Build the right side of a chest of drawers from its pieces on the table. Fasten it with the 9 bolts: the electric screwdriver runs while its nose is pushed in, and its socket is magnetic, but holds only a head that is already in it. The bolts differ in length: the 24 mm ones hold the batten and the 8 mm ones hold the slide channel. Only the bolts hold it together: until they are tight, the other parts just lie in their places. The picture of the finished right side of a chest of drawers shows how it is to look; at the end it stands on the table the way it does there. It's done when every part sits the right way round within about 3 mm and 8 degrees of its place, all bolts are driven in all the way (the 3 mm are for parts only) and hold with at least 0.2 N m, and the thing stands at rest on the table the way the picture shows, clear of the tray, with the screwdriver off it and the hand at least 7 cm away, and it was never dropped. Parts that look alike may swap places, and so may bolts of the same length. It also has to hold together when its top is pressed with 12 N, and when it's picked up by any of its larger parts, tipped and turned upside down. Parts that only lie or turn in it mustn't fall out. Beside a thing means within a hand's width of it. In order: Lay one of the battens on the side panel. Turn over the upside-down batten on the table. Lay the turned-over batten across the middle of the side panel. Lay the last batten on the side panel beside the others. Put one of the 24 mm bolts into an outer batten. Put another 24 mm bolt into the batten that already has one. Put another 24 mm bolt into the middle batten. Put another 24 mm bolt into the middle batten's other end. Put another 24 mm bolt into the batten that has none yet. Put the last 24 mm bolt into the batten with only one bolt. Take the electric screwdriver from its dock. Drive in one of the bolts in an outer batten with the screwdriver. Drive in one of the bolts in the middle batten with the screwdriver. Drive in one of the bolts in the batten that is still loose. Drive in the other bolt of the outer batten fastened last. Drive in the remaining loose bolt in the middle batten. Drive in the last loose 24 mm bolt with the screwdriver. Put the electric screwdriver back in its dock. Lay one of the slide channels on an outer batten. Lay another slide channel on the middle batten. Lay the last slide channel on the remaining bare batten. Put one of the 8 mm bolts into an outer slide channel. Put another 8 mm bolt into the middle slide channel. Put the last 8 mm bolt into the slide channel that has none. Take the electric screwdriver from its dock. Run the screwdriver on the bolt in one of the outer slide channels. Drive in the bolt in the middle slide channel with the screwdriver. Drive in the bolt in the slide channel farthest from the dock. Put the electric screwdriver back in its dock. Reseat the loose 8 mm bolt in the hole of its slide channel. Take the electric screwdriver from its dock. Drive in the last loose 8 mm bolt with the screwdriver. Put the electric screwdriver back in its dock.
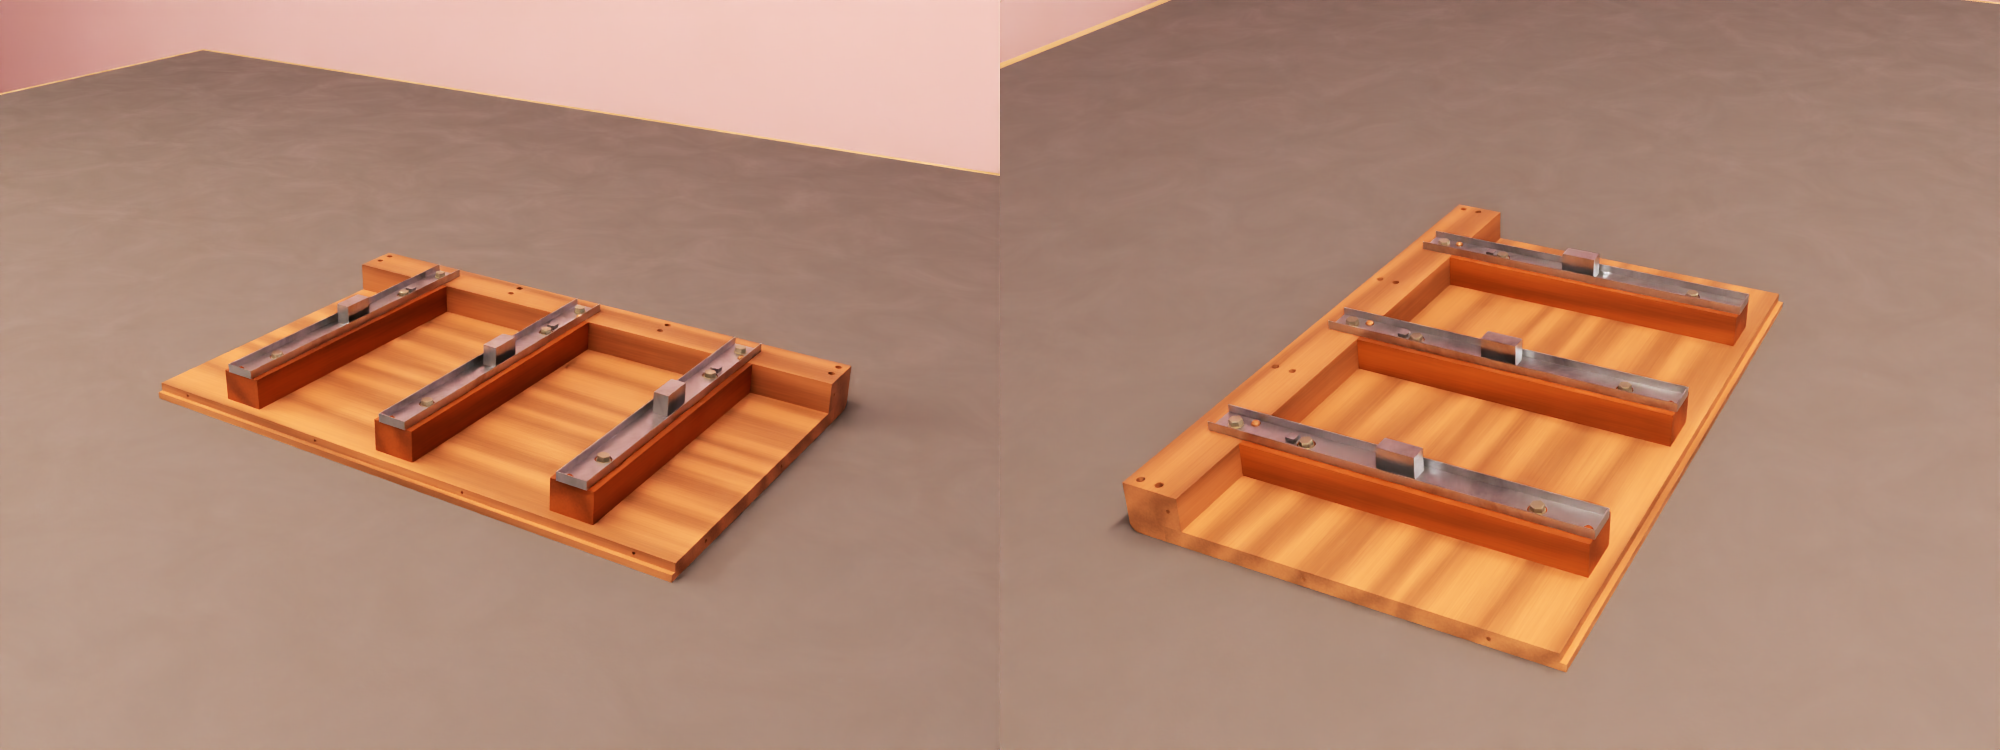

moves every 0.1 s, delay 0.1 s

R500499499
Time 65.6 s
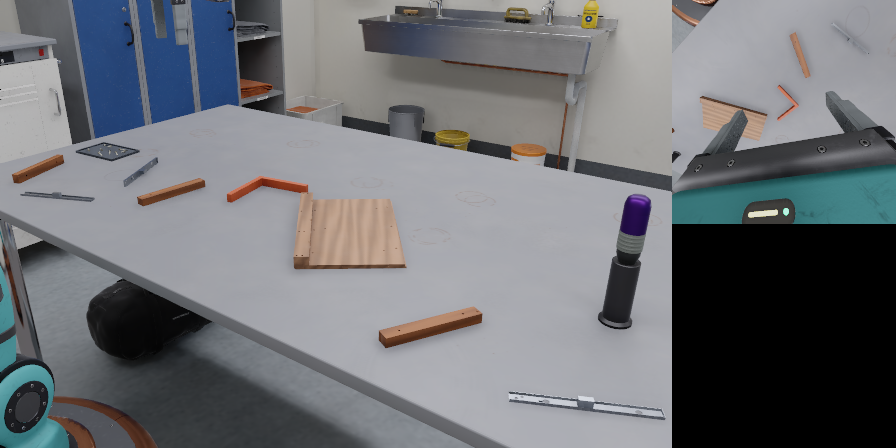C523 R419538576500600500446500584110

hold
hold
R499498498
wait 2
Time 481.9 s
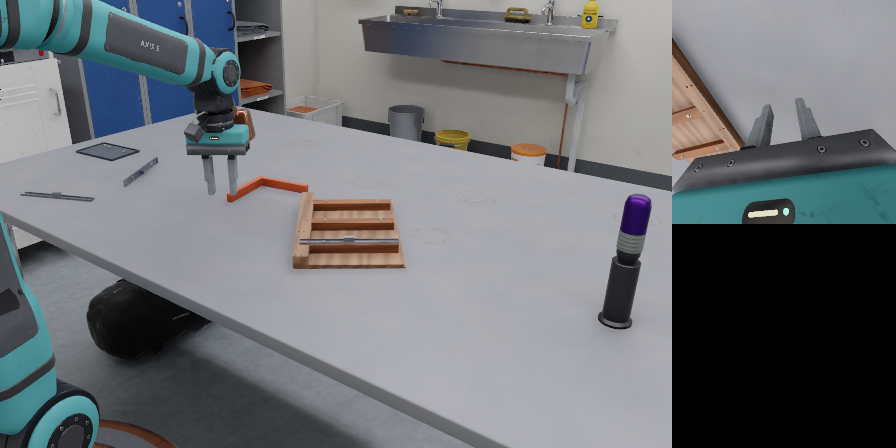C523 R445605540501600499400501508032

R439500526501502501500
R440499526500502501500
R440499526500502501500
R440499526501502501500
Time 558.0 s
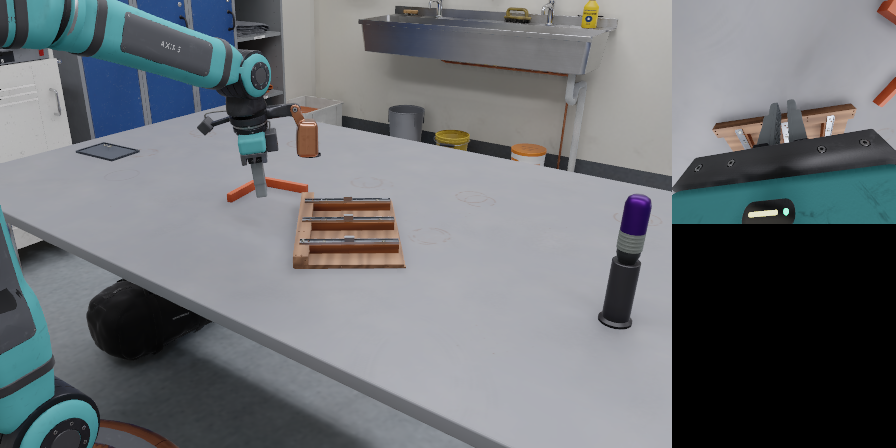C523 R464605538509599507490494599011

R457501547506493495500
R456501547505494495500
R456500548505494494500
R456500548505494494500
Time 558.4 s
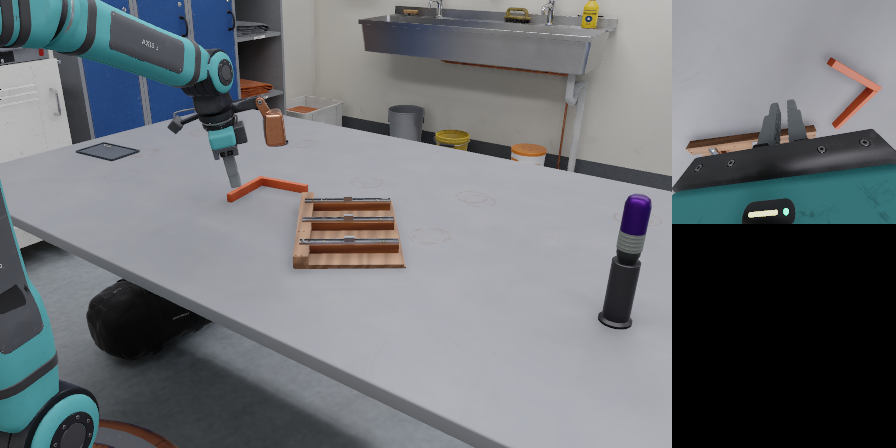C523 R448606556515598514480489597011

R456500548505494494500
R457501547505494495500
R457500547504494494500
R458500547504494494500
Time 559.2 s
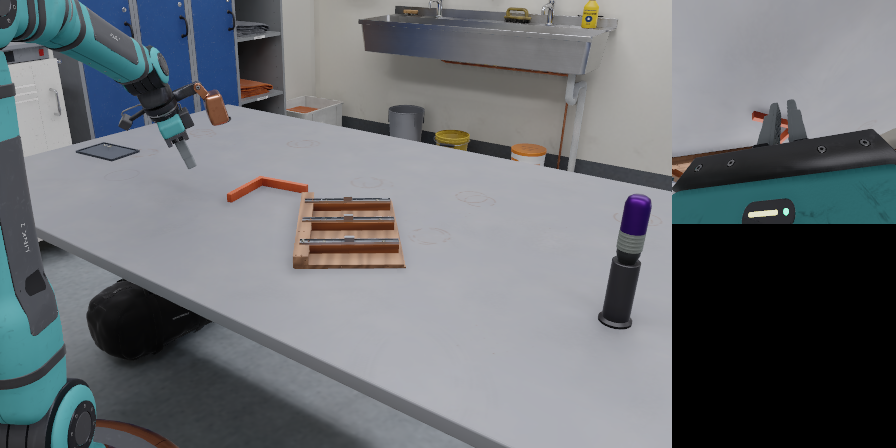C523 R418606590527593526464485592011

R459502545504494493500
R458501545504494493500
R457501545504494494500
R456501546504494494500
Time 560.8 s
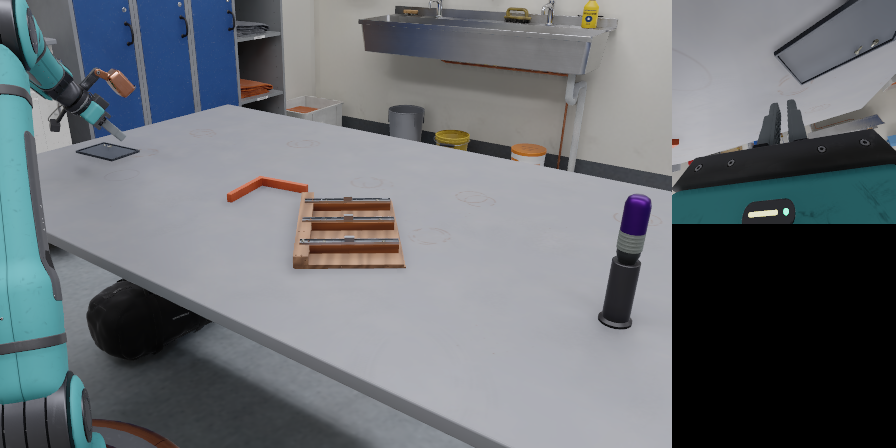C523 R360609654548575546438492578011

R458501545502495492500
R459501543502495492500
R464502538502496493500
R470503530502497494500
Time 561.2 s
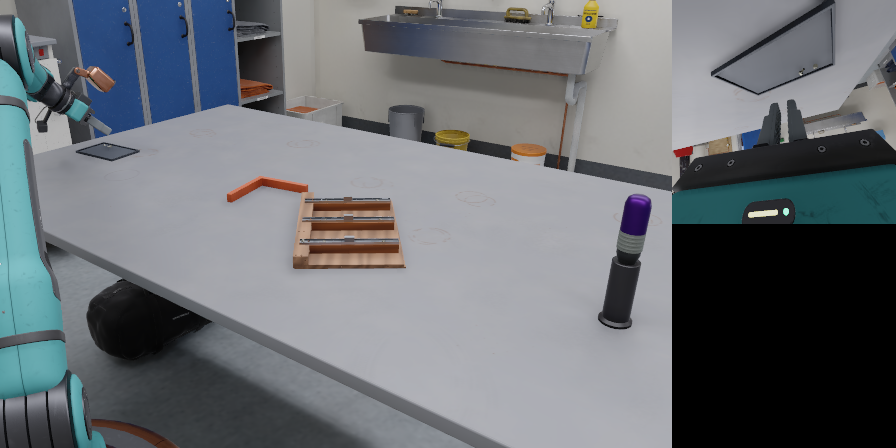C523 R344610673553569550433498574011

R482508518
R491512509
R497513502
R499508500
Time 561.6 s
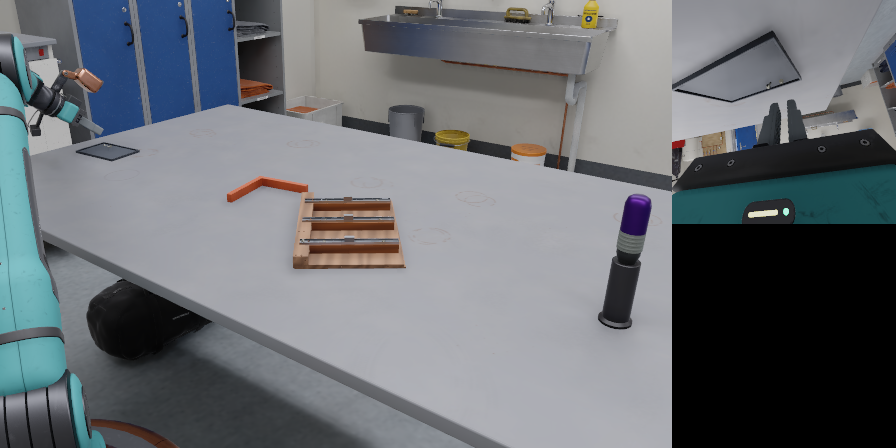C523 R336613681555565552431500572011

R499504499
hold
hold
hold
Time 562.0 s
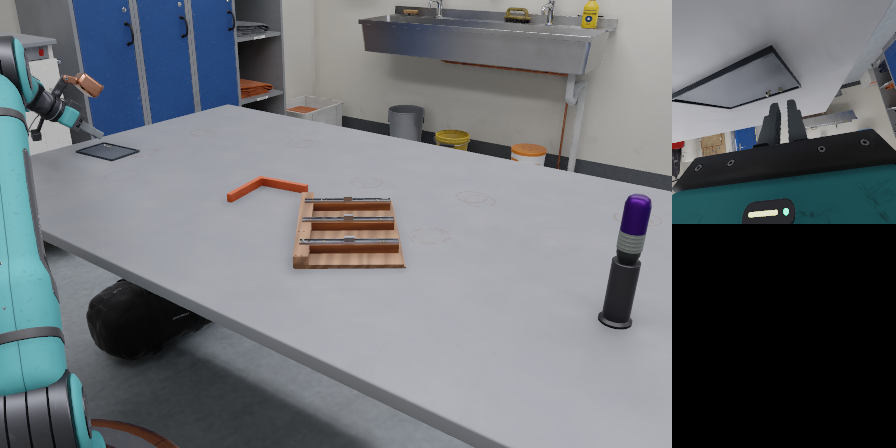C523 R336616682555565553431500572011

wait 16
R501500499
R502502500501499500500
R503504501
R503505501
R502505501
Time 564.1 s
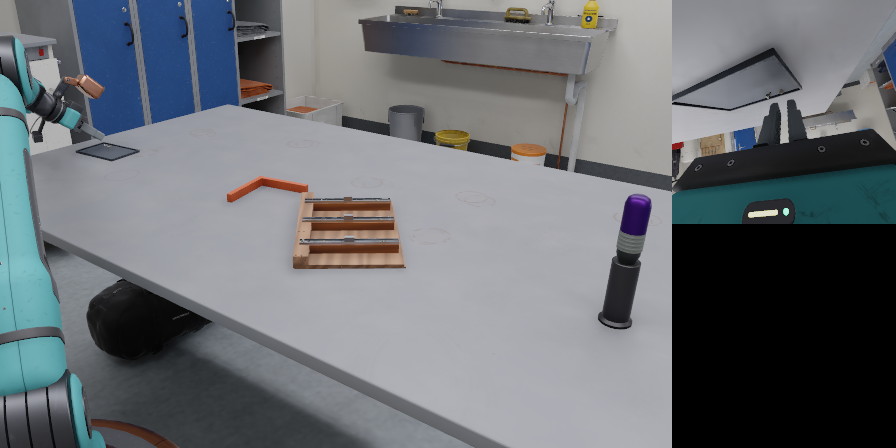C523 R336617682555565553430500572011

R502505501
R503504501500499499500
R503504501
R503504502
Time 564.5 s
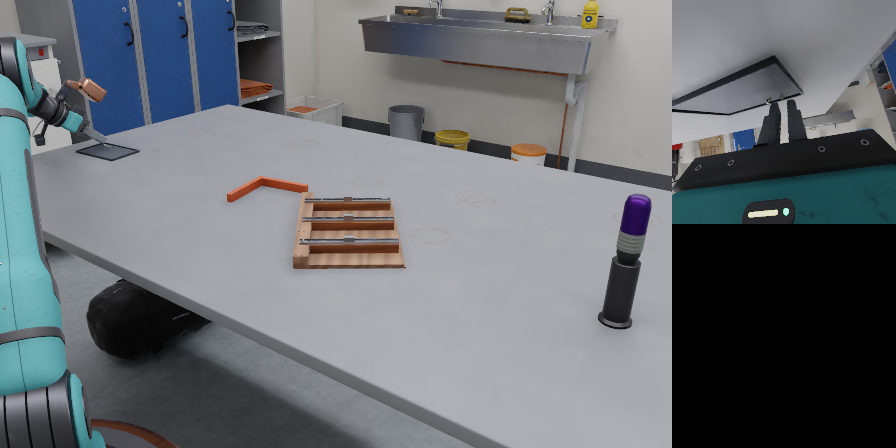C523 R337619683554564554430500571011

R502505502
R502504501
R501502499
R501501498
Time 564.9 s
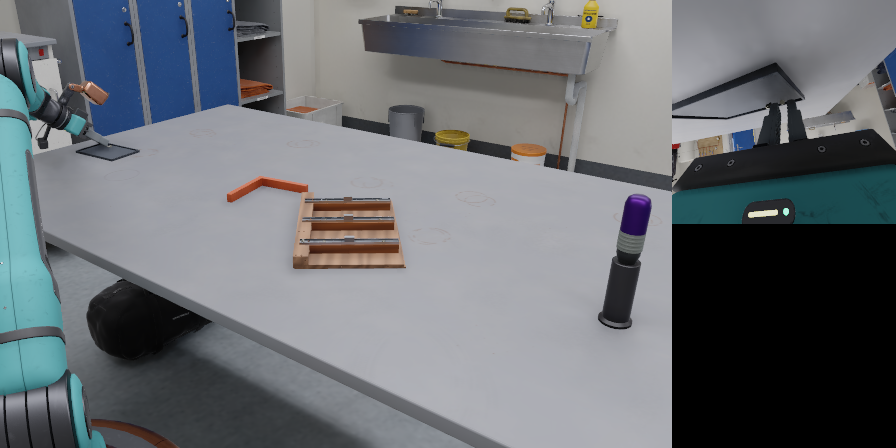C523 R338621684554564554429500571011

hold
R500500499
hold
R500500499500500500489
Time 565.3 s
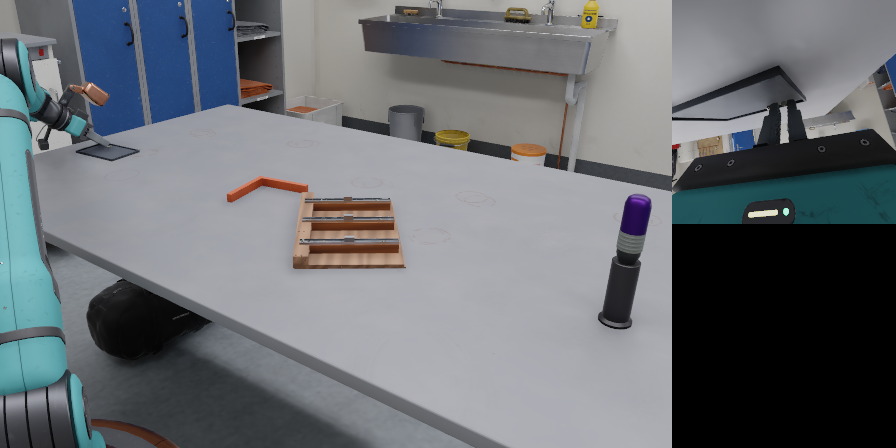C523 R338622683554564554429500571011

R500500499
hold
hold
hold
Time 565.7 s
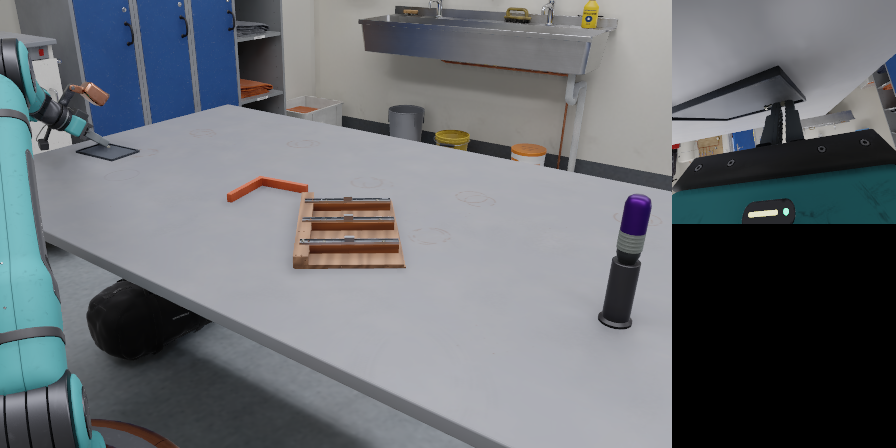C523 R338622683555564554429500571006

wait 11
R500497499
R500493499
R503484497500500501500
R506474493500501502500
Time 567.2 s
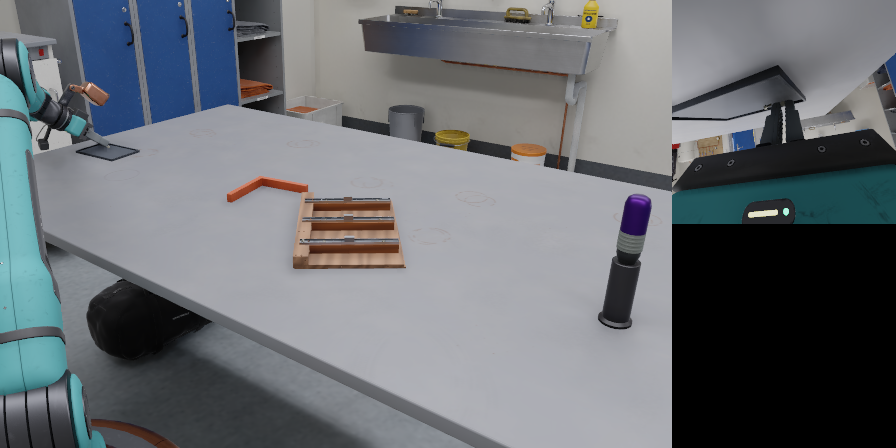C523 R338621683555564554429500571006

R516474483500502503500
R526481473499503505500
R536489464499504507500
R540493459498504508500
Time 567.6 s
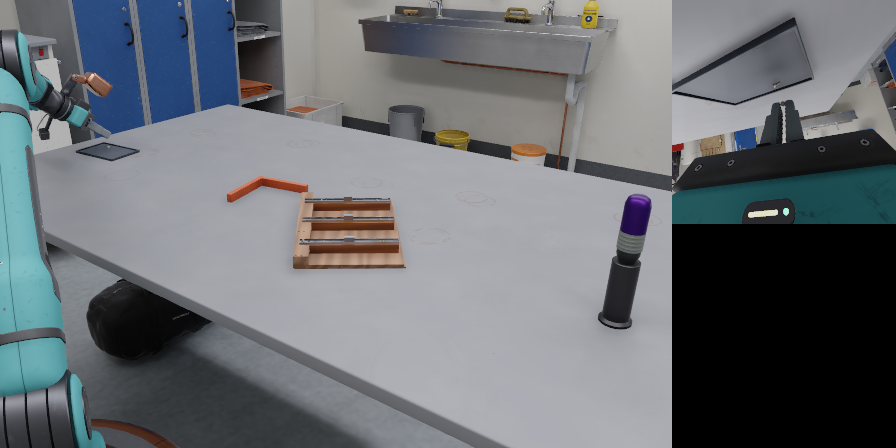C523 R343614679553566553431498572006

R543496456498505509500
R544497455497505509500
R545498454497506509500
R545497454497505509500
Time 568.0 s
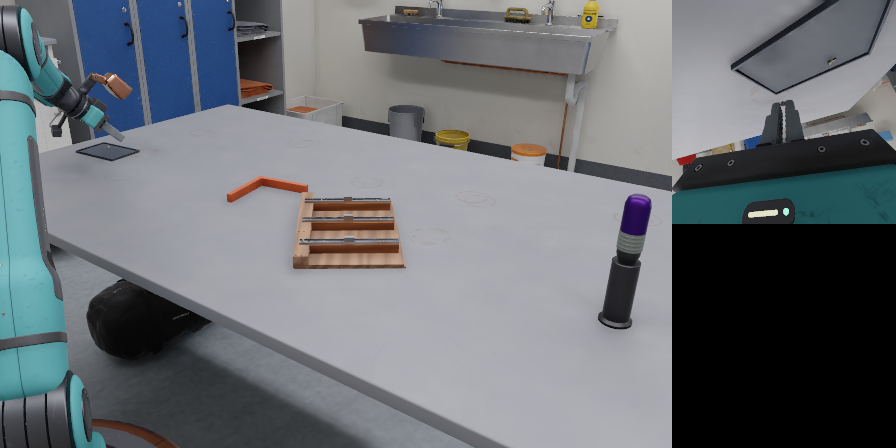C523 R356613667549571550434493575006

R545497454497506508500
R545495455497506508500
R545496455497506508500
R544496455497505508500
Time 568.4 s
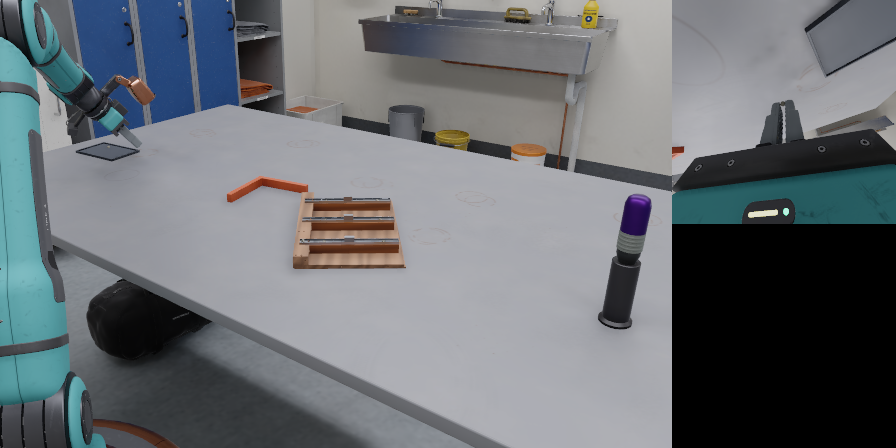C523 R374613649544579544441488580006

R544497455497506508500
R544496456497506508500
R544496456497506508500
R545497455497506508500
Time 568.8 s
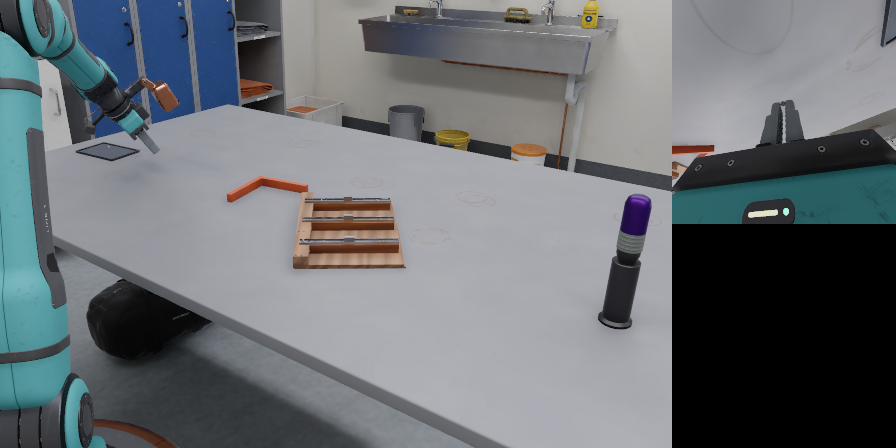C523 R389612633538584538448485584006

R545497454497506507500
R544497454497507507500
R544497455496507507500
R544497455496507507500
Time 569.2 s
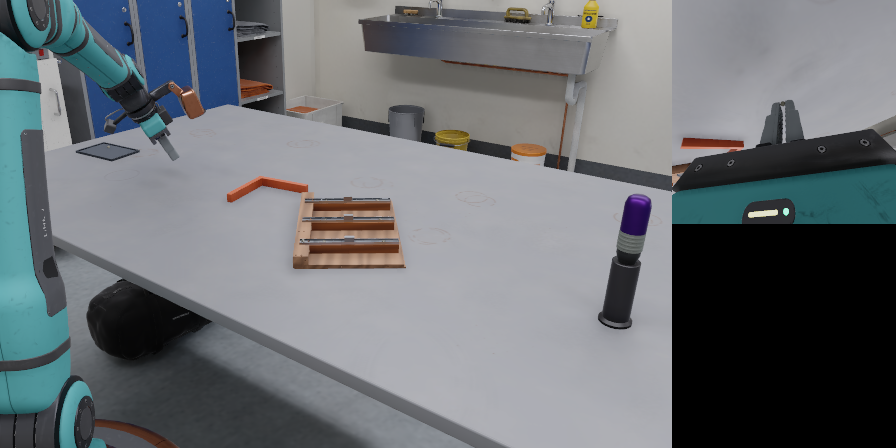C523 R405612618533589533456483588006

R545496455496506507500
R545496453496506507500
R544496453496506507500
R544497454496507507500
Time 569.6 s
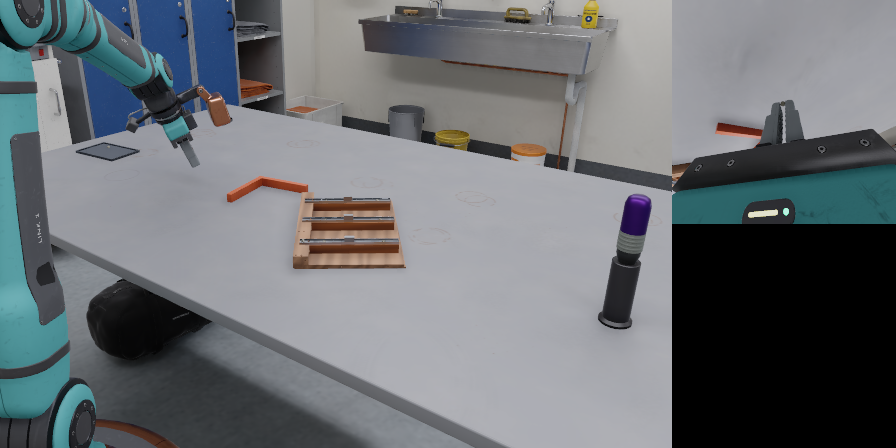C523 R420611602526593527464484592006

R544498454496507506500
R545498454496507506500
R545497455495507506500
R545495456495507506500
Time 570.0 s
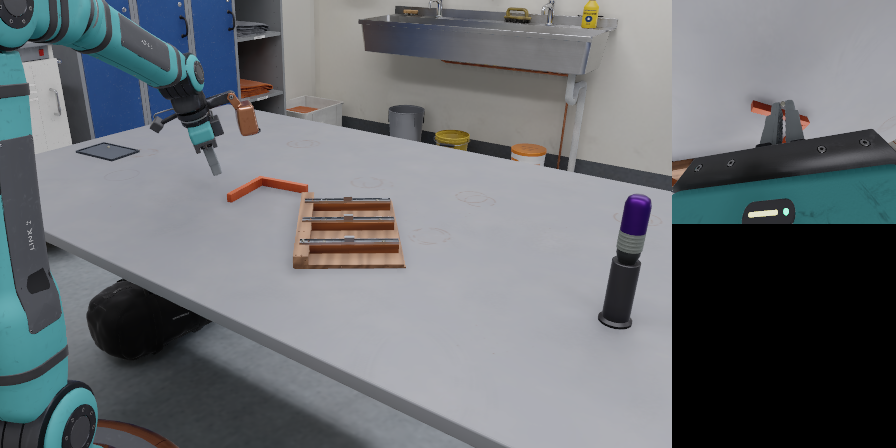C523 R436611586520596521473485595006

R545496455495507506500
R546496453495507506500
R546497452495507506500
R546497453495507505500
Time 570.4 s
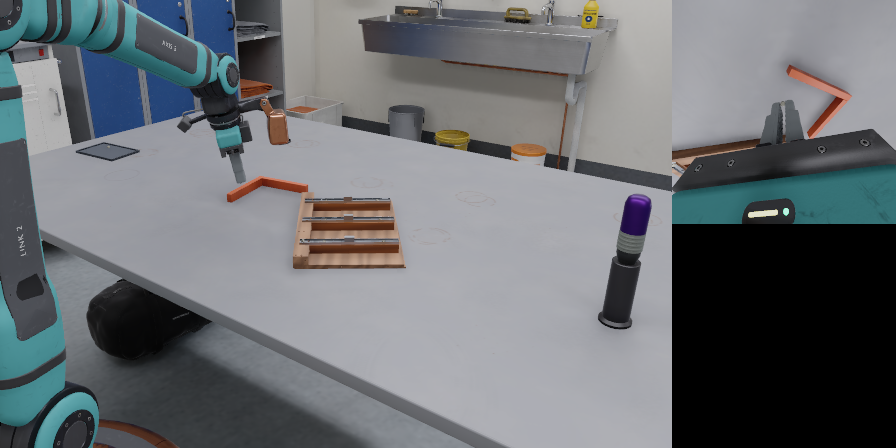C523 R451610571514598514482488598006

R545498455495507505500
R545498455494507505500
R545498455494507505500
R544498455494507505500
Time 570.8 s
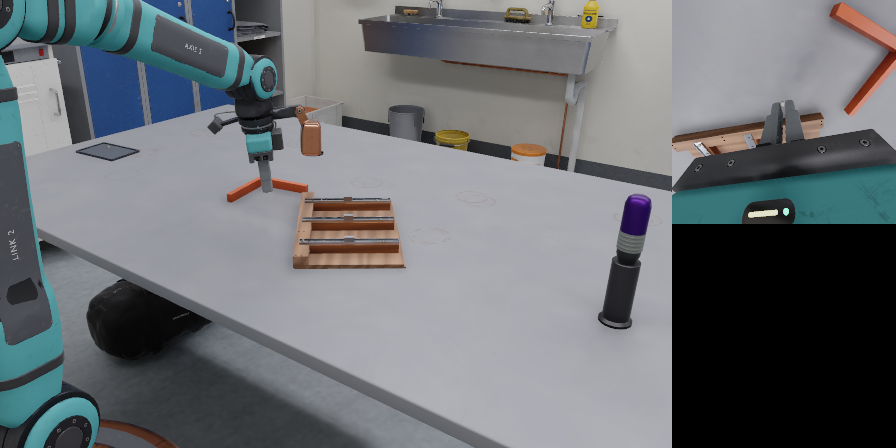C523 R465610557508599509490492599006

R541498459495506505500
R536500464495505504500
R527506475496504502500
R516511485
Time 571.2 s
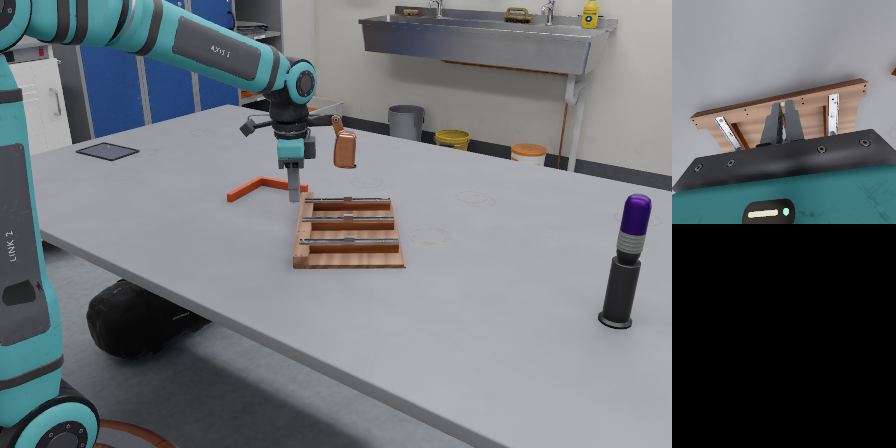C523 R481610540501600502499498600006

R507513494
R502510498
R500505500500500500500
hold
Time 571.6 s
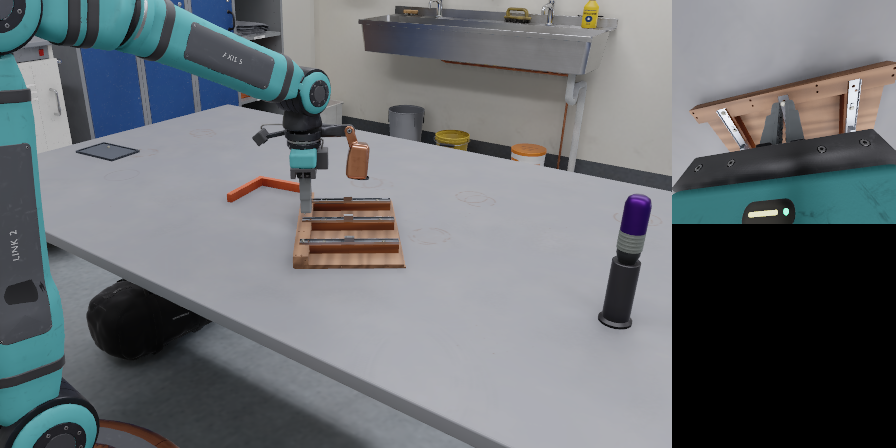C523 R486614536500600499501501600006

hold
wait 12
R500500499
R500501499
R500503499500500501500
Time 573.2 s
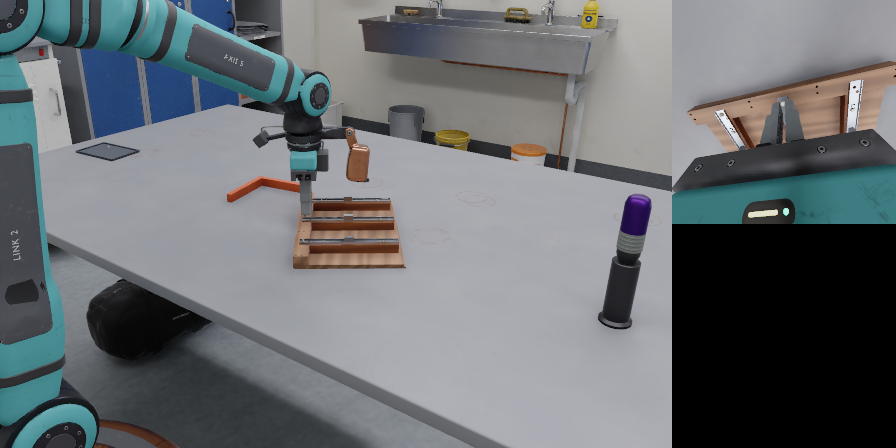C523 R486614537500600499501501600006

R500503499
R501503499
R501502499
hold
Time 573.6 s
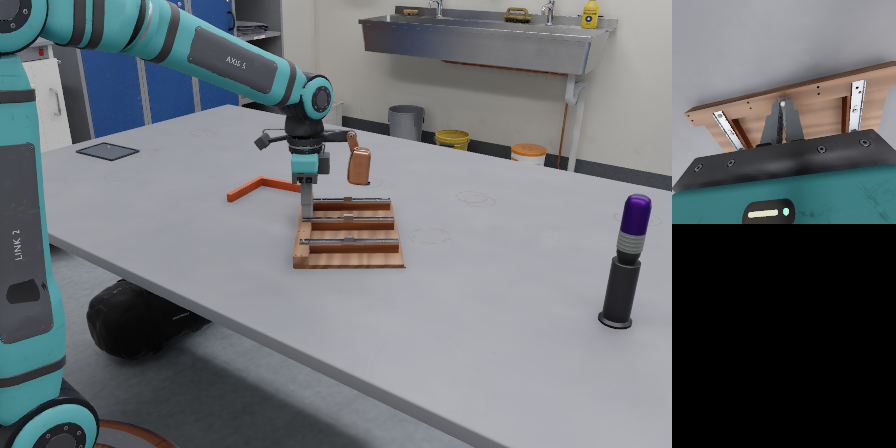C523 R486616537499600499501501600006

R500501499
R501501499
R501502499
R502502499
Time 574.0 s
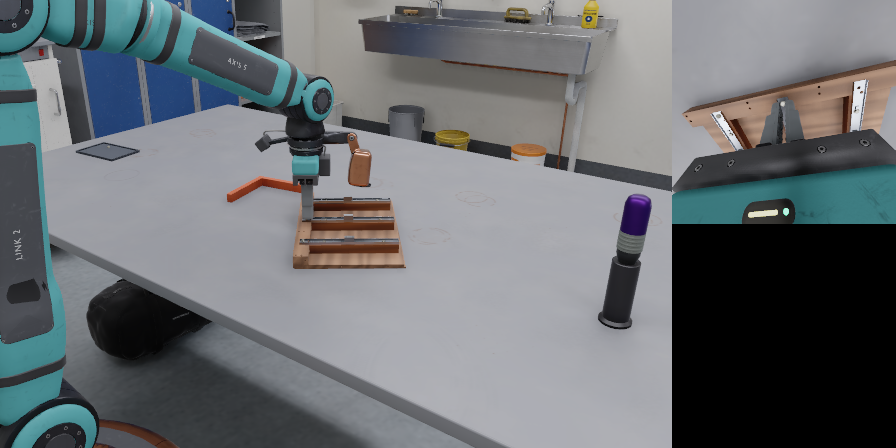C523 R486617536499600499501501600006

hold
R500500499
hold
R498499500
hold
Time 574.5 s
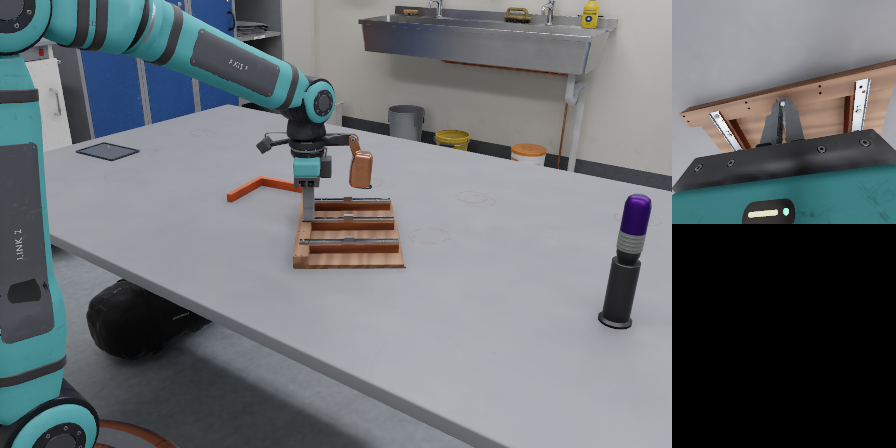C523 R487617536499600499501501600006

hold
hold
R500499499
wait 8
R499498500500500500514
R499498500500500500503
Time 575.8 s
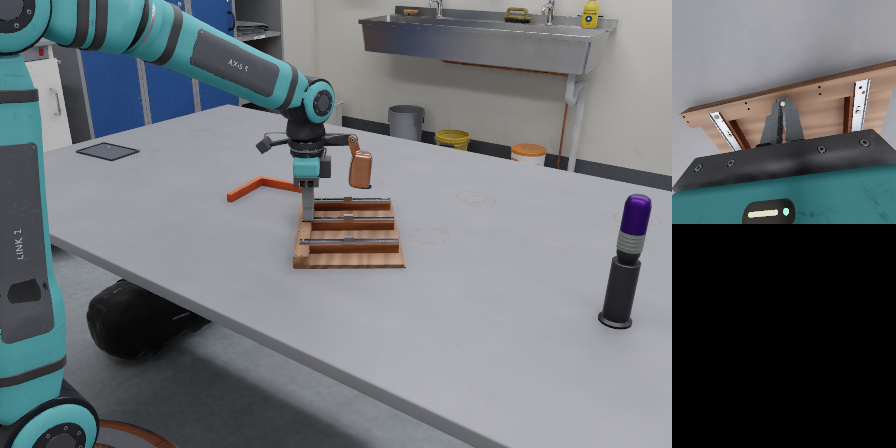C523 R487617537499600499501501600006

hold
hold
hold
hold
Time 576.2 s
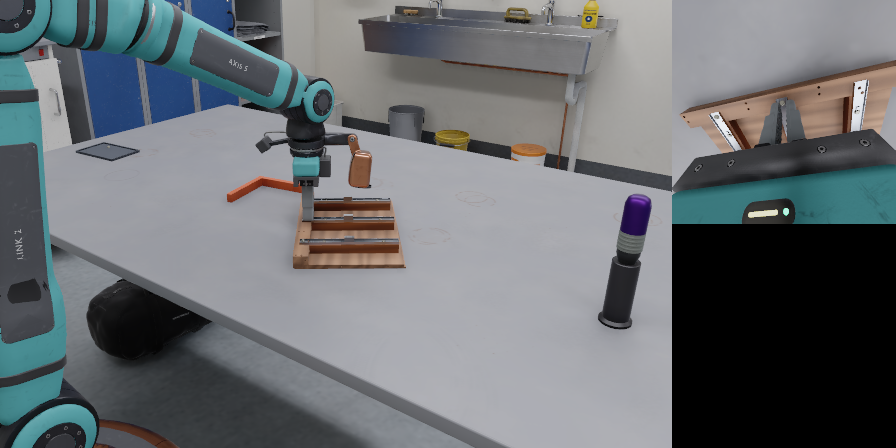C523 R487617537499600499501501600008

R500498499
R500496499
R499495499500500500514
R499494499
R499494499
hold
